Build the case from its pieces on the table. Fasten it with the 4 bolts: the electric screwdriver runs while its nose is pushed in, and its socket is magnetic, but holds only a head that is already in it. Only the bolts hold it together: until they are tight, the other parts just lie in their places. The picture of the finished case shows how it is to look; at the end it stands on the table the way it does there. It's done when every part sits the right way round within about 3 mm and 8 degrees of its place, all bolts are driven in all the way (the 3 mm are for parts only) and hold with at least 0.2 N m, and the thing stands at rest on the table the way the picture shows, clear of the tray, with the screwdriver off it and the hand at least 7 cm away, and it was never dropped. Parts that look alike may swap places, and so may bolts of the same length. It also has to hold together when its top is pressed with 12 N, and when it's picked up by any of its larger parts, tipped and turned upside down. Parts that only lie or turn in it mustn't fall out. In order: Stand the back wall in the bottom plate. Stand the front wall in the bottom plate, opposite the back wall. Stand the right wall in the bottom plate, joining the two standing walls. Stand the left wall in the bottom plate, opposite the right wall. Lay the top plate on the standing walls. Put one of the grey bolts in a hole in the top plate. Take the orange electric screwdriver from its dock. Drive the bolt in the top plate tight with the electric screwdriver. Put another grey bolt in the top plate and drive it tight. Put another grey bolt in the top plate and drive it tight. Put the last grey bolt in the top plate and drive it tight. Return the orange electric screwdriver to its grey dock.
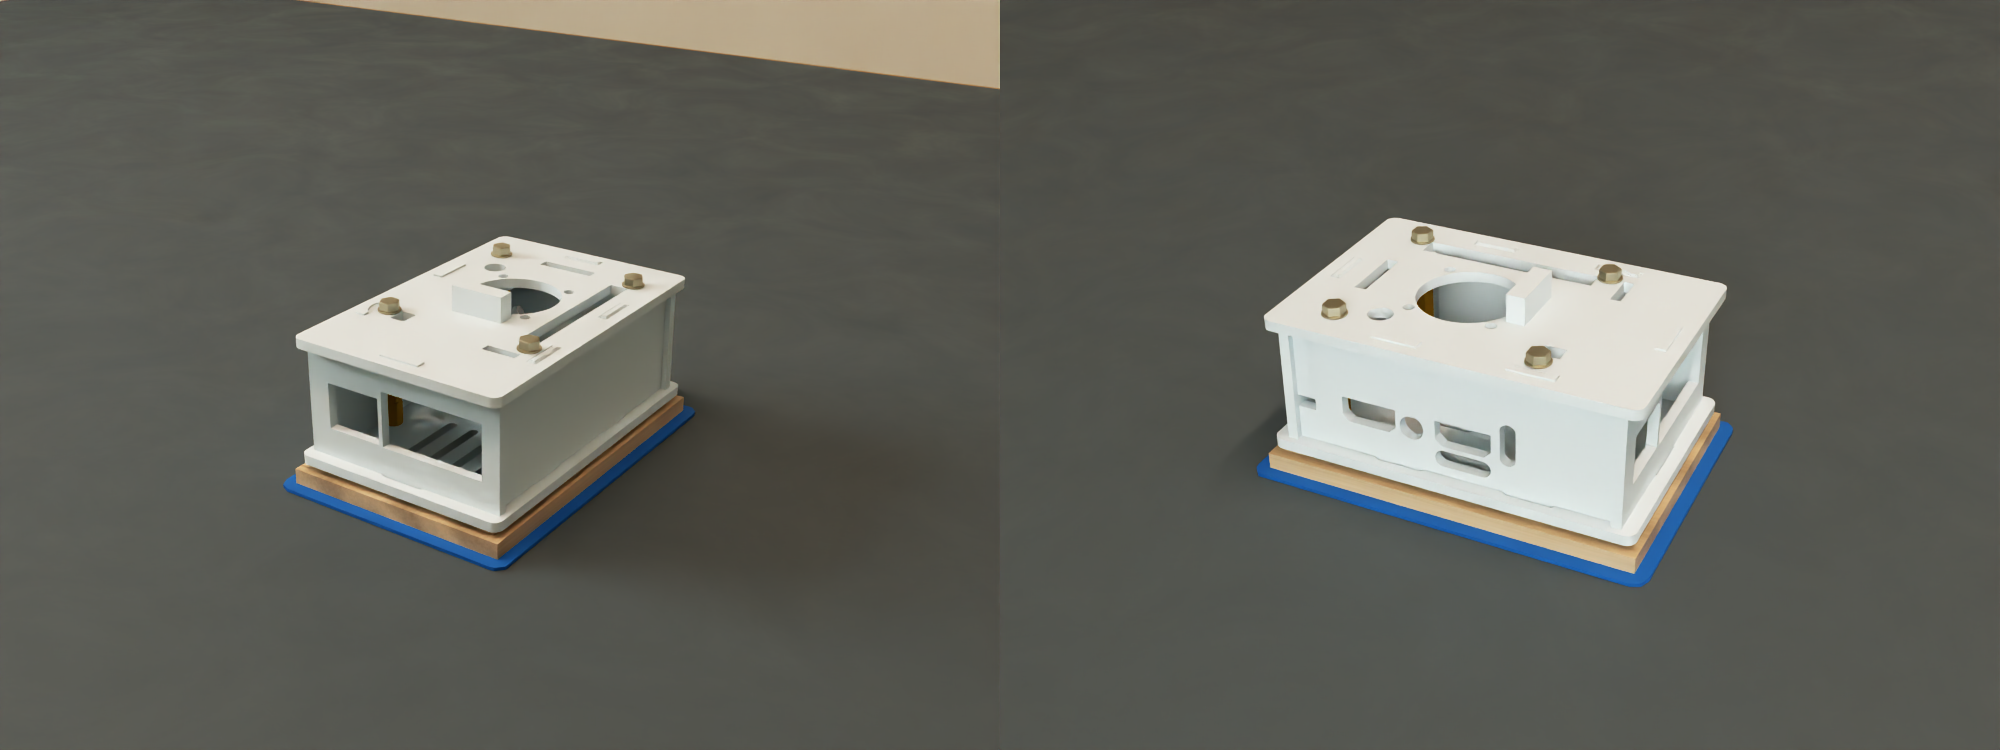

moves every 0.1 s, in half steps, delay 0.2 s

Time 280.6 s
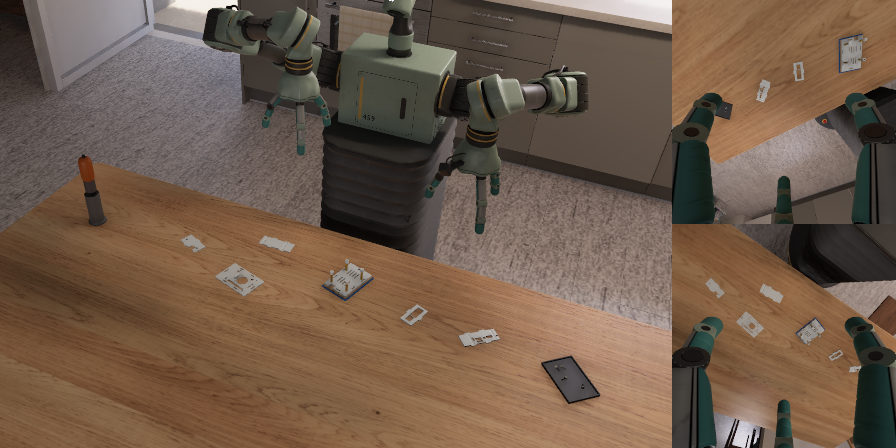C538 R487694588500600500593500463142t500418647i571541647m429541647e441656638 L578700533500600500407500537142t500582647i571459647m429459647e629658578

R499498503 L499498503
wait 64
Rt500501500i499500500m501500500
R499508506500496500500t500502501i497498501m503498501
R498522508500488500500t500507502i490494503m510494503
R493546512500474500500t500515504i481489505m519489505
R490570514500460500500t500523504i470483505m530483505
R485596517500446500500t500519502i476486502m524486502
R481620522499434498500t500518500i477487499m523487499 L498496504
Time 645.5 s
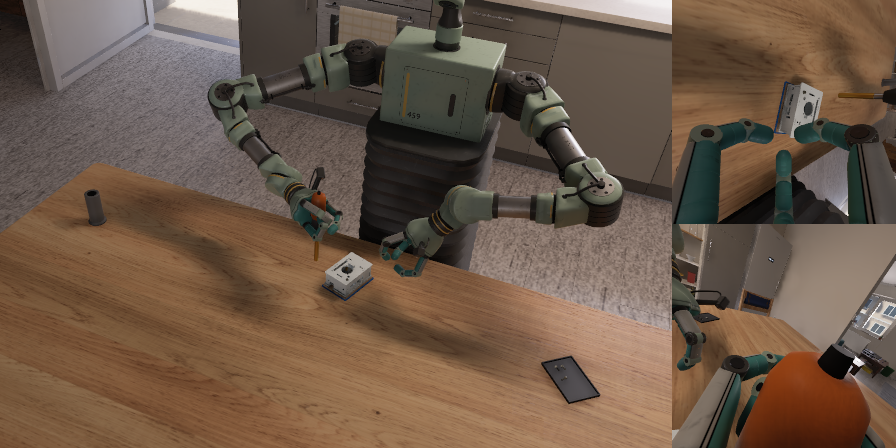C538 R504734550552498415415511448000t500500636i486485580m501499586e437706656 L548763554439579502422440485026t500521632i518489632m482489632e654699546

R396494557i535518441m485514435 L622496424485524474500
R413494547m486514433 L621496422485524474500
R434496535i535518440m485514435 L620496420486526473500
R458496524i535518441m486514433 L620496420486526473500
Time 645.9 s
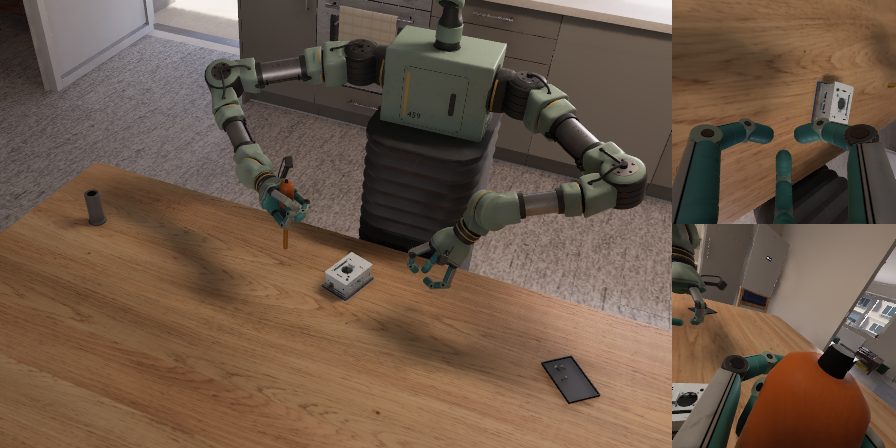C538 R487734557552498414415511449000t500500636i486485580m501499586e434700666 L564763544448585502415448498026t500521632i518489632m482489632e662692548

R476496514m485514435 L620494420488526472500
Ri533517439m486514433 L621496422489526474500
Ri532517439m485514435 L619494423489526474500e518468512
R499496503i535518441m486514433e500498493 L618494424489528474500
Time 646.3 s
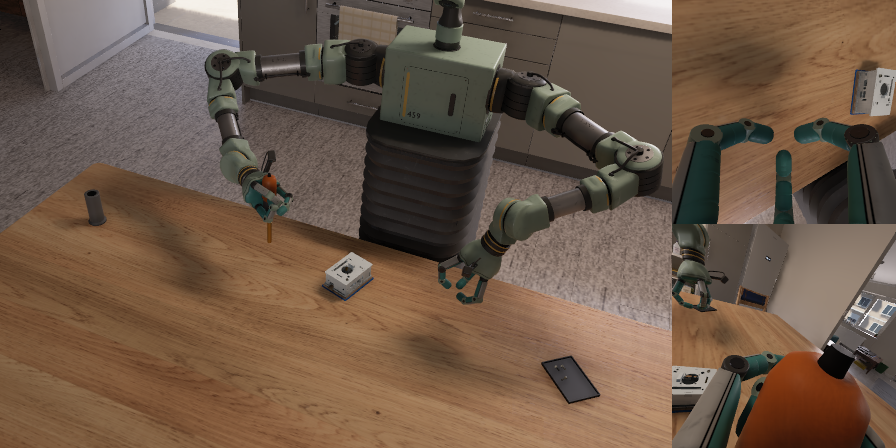C538 R478734562552498415415511448000t500500636i486485580m501499586e434697671 L584763530462593501408462514026t500521632i518489632m482489632e670685552

Ri533517439m485514435 L618492424491528472500
Ri532517439m486514433 L618492424491528472500
Ri534518440m485514435 L619492423494528473500
Ri534519441m486514433 L621496425494528473500
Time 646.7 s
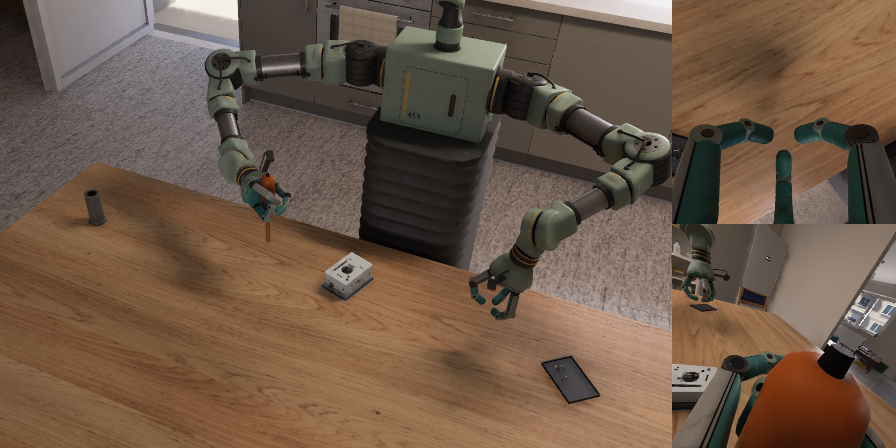C538 R478734562552498415415511448000t500500636i486485580m501499586e434697671 L602762518475597501407476529026t500521632i518489632m482489632e673680554

Rm485514435 L618500424496528473500
Ri533517441m486514433 L611512429496526473500
Rm485514435 L602526433497524478500
Ri534519441m486514433 L590546443496520481500
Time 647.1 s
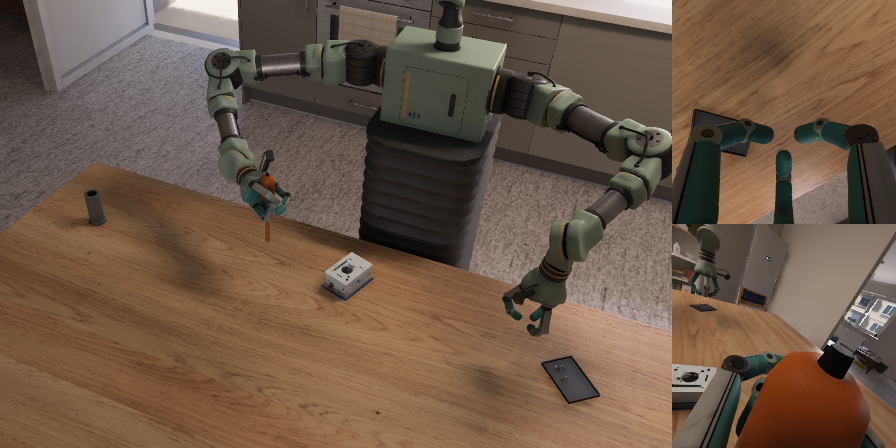C538 R478734562552498414415511448000t500500636i486485580m501499586e434697671 L621762506489599501410489543026t500521632i518489632m482489632e672679554

Ri533517441m485514435 L578564454498514487500
Rm486514433 L563580464498510489500
Rm485514435 L547586473
Ri535518440m486514433 L532578480
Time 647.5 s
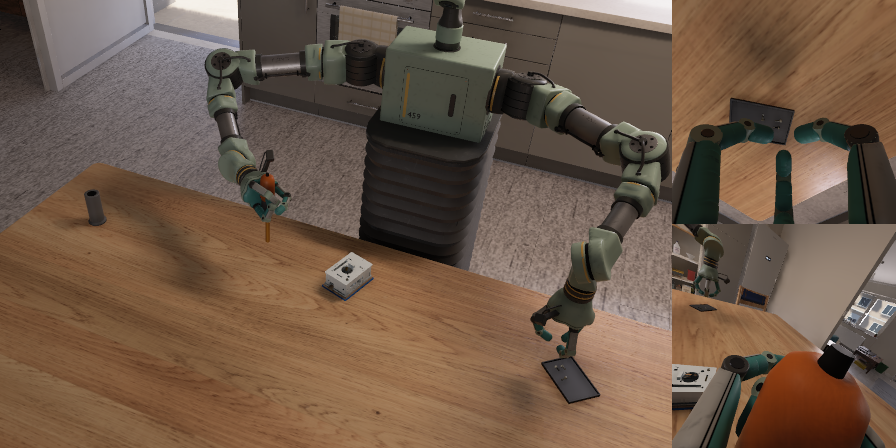C538 R478734562552498415415511448000t500500636i486485580m501499586e434697671 L634769497498600501414498552026t500521632i518489632m482489632e669683552

Rm485514435 L523562487
Ri535518441m486514433 L514542493
Rm485514435 L509526496
Ri535518440m486514433
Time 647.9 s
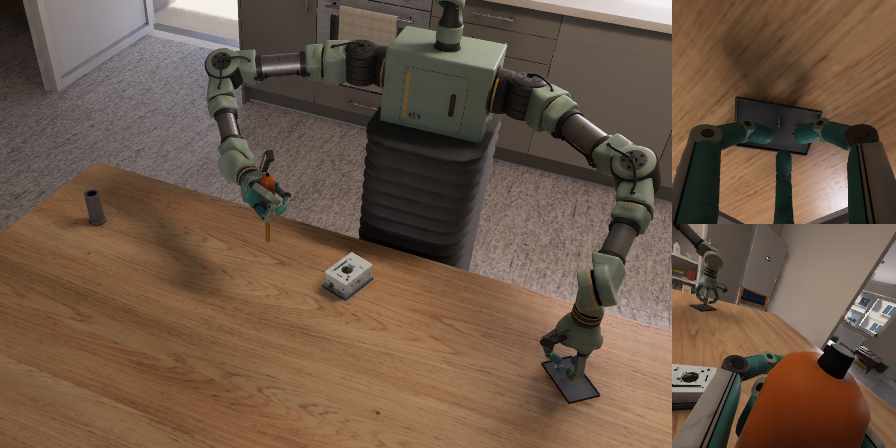C538 R478734562552498415415511448000t500500636i486485580m501499586e434697671 L639781493500600500415500553026t500521632i518489632m482489632e667690550

Ri535518441m485514435
Rm486514433
Ri533517439m485514435
Ri532517439m486514433
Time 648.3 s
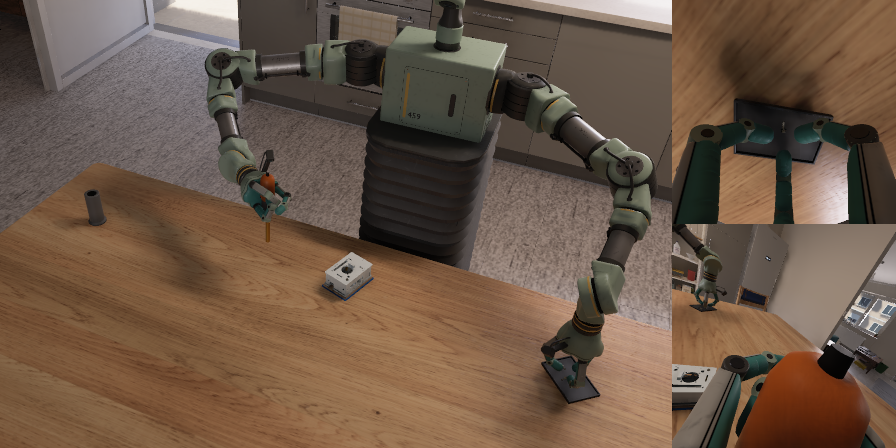C538 R478734562552498415415511448000t500500636i486485580m501499586e434697671 L640784493500600500415500553026t500521632i518489632m482489632e666692550

Ri534518440m485514435
Ri534519441m486514433
Ri532517439m485514435
Ri534518440m486514433
Ri534519441m485514435
Rm486514433
Ri533517441m485514435
Rm486514433
Rm485515435
Ri535518440m486514433
Ri533517441m485515435
Rm486514433 Lt500496500i498502500m502502500
Ri535518440m485515435 Lt500495500i496503500m504503500
Rm486514433
Ri535518441m485515435 Lt500498499i497502498m504502498
Rm486514433 Lt500494497i492504495m508504495
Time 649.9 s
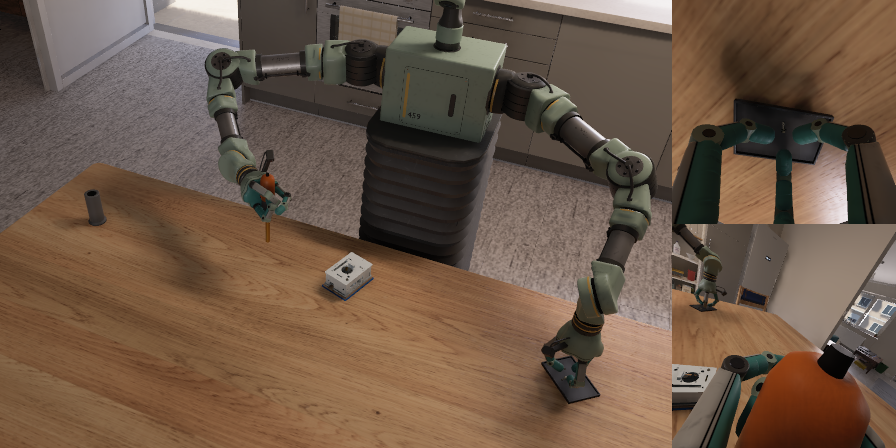C538 R478734562552498415415511448000t500500636i486485580m501499586e434697671 L640784493500600500415500553021t500518632i517491632m484491632e666692550

Ri533517439m485515435 Lt500492495i490506493m510506493
Ri532517439m486514433 Lt500494497i493504496m507504496
Ri534518441m485515435 L501502504500508500500t500504503i505497504m495497504
Ri534519441m486514433 L499508503500514500500
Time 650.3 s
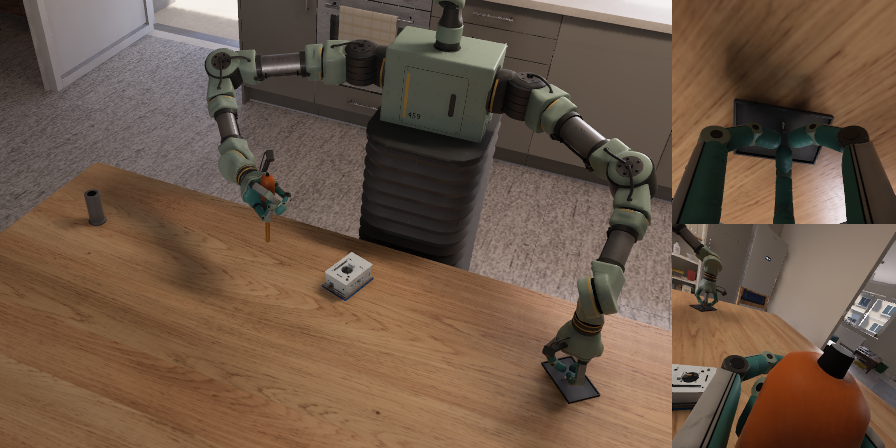C538 R478734562552498415415511448000t500500636i486485580m501499586e434697671 L640784493500600500415500553002t500510629i508496627m492496627e666692550

Rm485515435 L499514503500514500500
Ri533517441m486514433 L501518502500510500500
Rm485515435 L501518502
Rm486514433 L501516502
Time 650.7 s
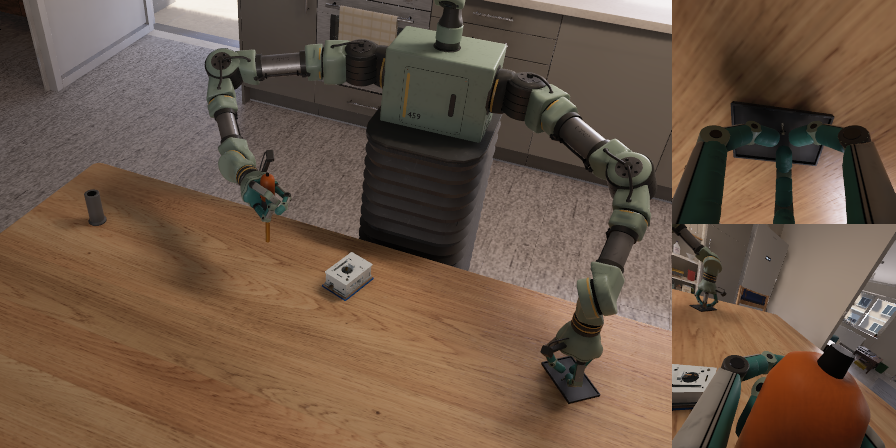C538 R478734562552498415415511448000t500500636i486485580m501499586e434697671 L640785493500600500418500558014t500515632i513492632m487492632e666693550

Ri535518440m485515435
Rm486514433
Ri535518441m485515435
Rm486514433 Lt500501500
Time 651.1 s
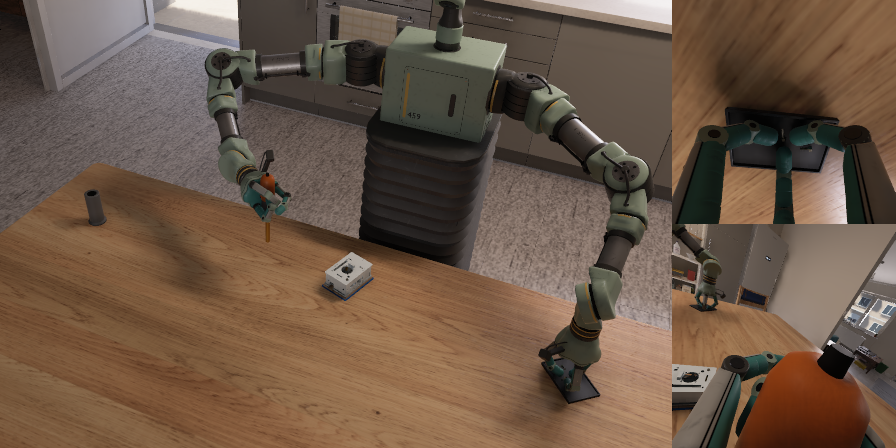C538 R478734562552498415415511448000t500500636i486485580m501499586e434697671 L640788493500600500419500559015t500515632i514492632m486492632e665694550

Ri533517439m485515435
Ri532517439m486514433
Ri534518441m485515435 Lt500501501
Ri534519441m486514433 Li500500501
Rm485515435 L501498502
Ri533517441m486514433
Rm485514435
Rm486514433 L501500502t500495500i496502500m504502500
Ri535518440m485514435
Rm486514433 Lt500495500i496503500m504502500
Ri535518441m485514435 Lt500500499i499501499m501501499
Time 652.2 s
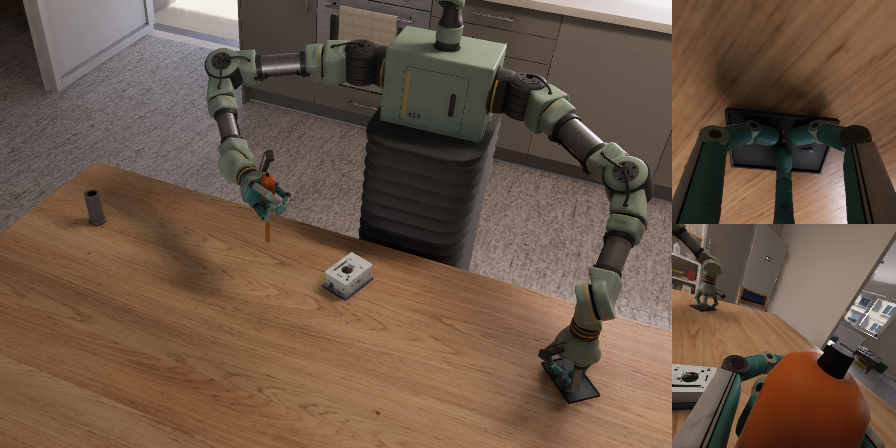C538 R478734562552498415415511448000t500500636i486485580m501499586e434697671 L640788493500600500419500559012t500514632i512493632m488493632e665694550

Rm486514433 Lt500498498i496502497m504502497
Ri533517439m485514435 Lt500496498i493504496m506504496
Ri532517439m486514433 Lt500495498i494504496m506504496
Ri534518441m485514435
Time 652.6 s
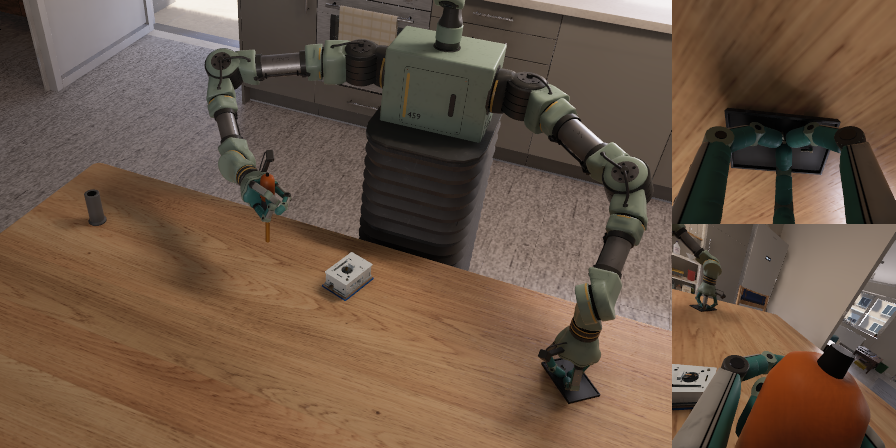C538 R478734562552498415415511448000t500500636i486485580m501499586e434697671 L640788493500600500419500559004t500511631i508495631m492495631e665695550

Ri534519441m486514433 L499496503
Rm485515435 L501490502
Ri533517441m486514433 L501484502
Rm485515435 L501476502i495502497
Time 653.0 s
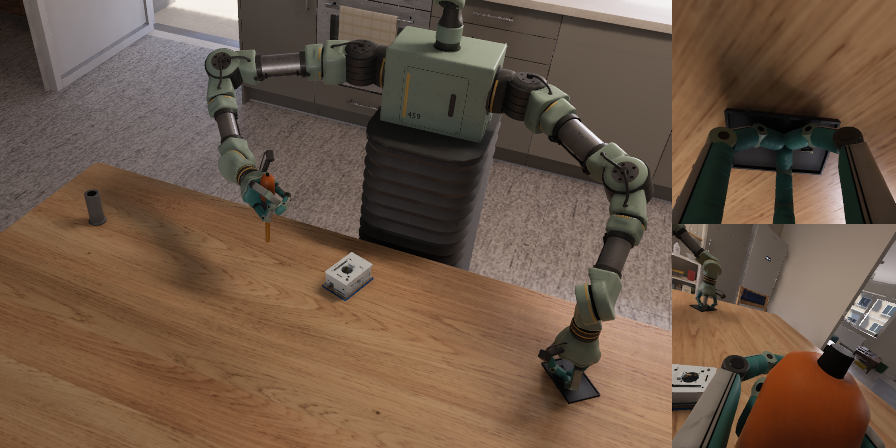C538 R478734562552498415415511448000t500500636i486485580m501499586e434697671 L640788493500600500419500559001t500509631i507496630m492496630e665694550

Rm486514433 L501472504
Ri535518440m485515435 L501474504
Rm486514433 L501480504
Ri535518441m485515435 L501486502
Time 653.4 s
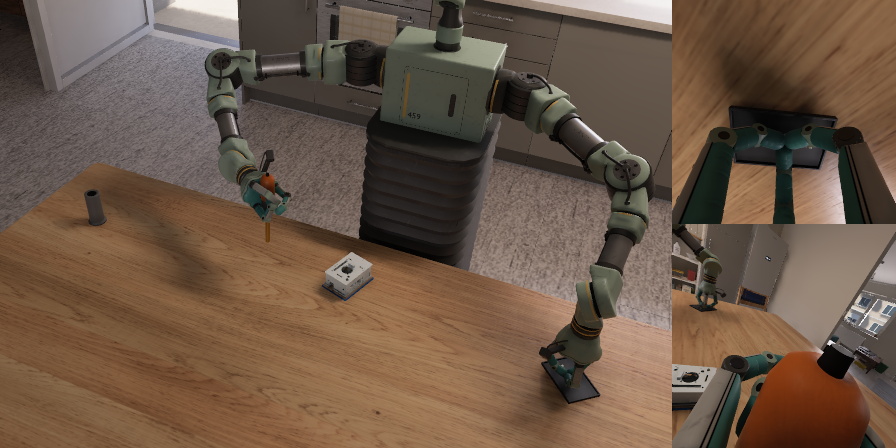C538 R478734562552498415415511448000t500500636i486485580m501499586e434697671 L640785493500600500419500559001t500509631i507496631m493496630e666692550

Rm486514433
Ri533517439m485515435
Ri532517439m486514433
Ri534518441m485515435
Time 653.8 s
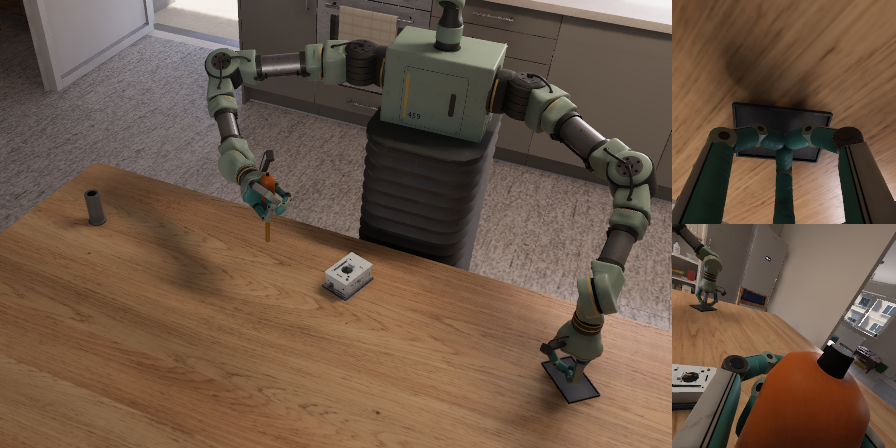C538 R478734562552498414415511448000t500500636i486485580m501499586e434697671 L640783493500600500419500559001t500509631i507496631m493496630e666692550

Ri534519441m486514433
Rm485515435 Lm505502498
Ri533517441m486514433 L498494504
Rm485515435 L495482506
Rm486514433 L487462509
Ri535518440m485515435 L477440516500498500500
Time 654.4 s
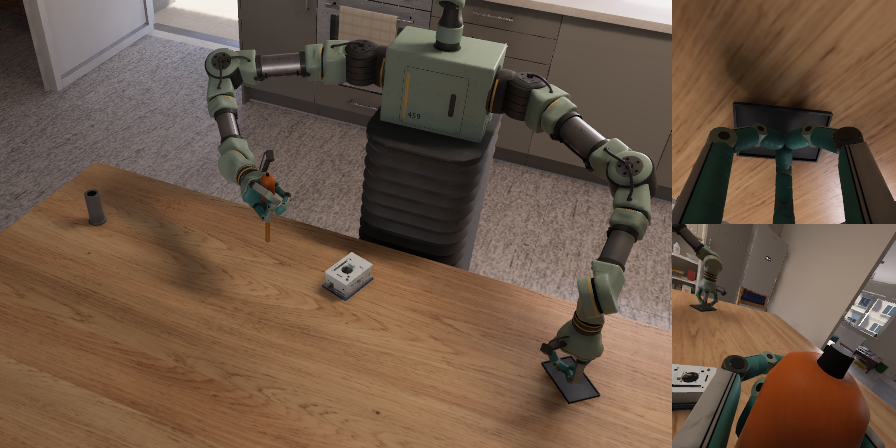C538 R478734562552498415415511448000t500500636i486485580m501499586e434697671 L640783493500600500419500559001t500509631i507496631m493496631e666691550

Rm486514433 L464424522500492500500
Ri535518441m485515435 L447420529500484500500e497446499
Rm486514433 L430424536501474502500m504502497
Ri533517439m485515435 L412440545501462502500
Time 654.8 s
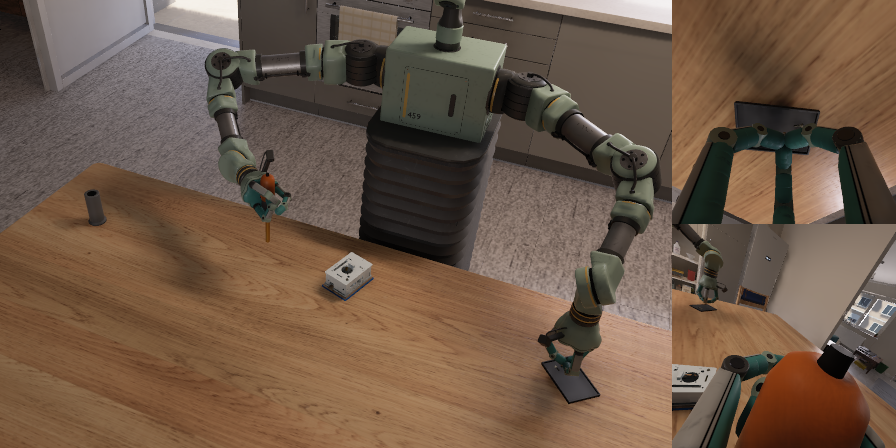C538 R478734562552498415415511448000t500500636i486485580m501499586e434697671 L637777494500600500419500558001t500509631i507496631m493496631e668687551

Ri532517439m486514433 L397458556503452501500
Ri534518441m485515435 L384474565503444501500
Ri534519441m486514433 L378486569503438501500
Rm485515435 L373494570502434503500i494501496
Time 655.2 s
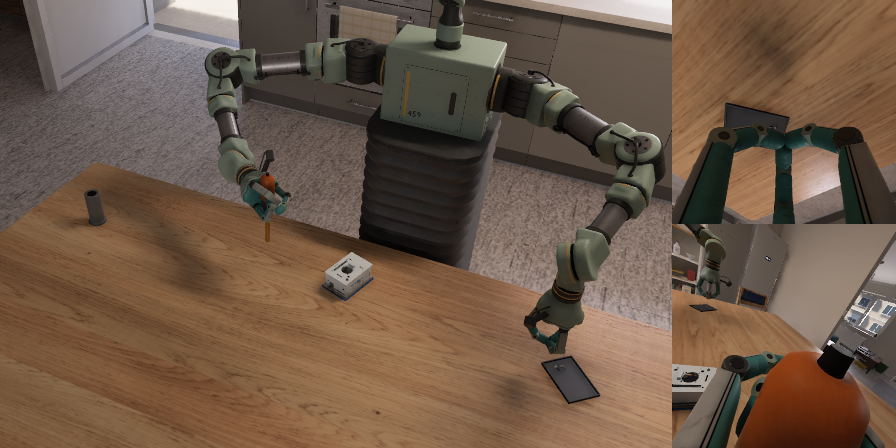C538 R478734562552498415415511448000t500500636i486485580m501499586e434697671 L623767501500600501409500541001t500509631i507496631m493496631e665679550

Ri533517441m486514433 L373500570502434503500
Rm485515435 L373500570502432503500
Rm486514433 L372500571503432501500i495502496
Ri535518440m485515435 L372500571503432501500i495503496e414506474
